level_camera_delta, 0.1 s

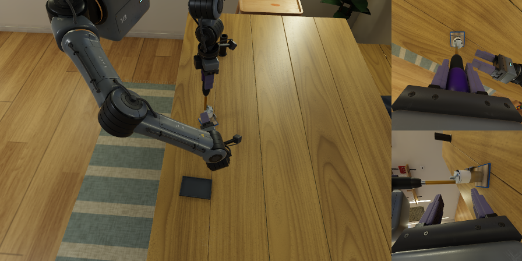R 42 808 614, -13 31 94, 31 92 -26, 60. L 40 673 697, 0 100 0, 24 0 -97, 35. Base. Camera 918, 0 81 58, 100 0 0

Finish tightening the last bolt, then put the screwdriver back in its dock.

R500500500500500500500 L500499501500501500491 B500500500
